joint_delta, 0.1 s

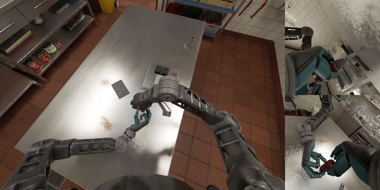R joints 42 29 -50 127 66 -89 -11, 354 -3 961, 2 -8 -100, 5 100 -8, 39, tips 15 22 124, 23 77 125, 6 76 125, -10 40 63. L joints 24 45 -92 126 -78 -48 12, 357 -4 883, 100 -6 4, 6 100 -1, 29, tips 16 -26 124, 23 -69 125, 6 -69 125, -10 -43 56. Torso joints 327. Base. Head -1 68. Camera 217 -1 1466, 38 -1 -93, -2 -100 0

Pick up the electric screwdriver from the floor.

R483507490495484519486506t500494501i500500500m500501500r500500503 L500500500500500500500485t501484496i499508498m500508498r500500500 E500500
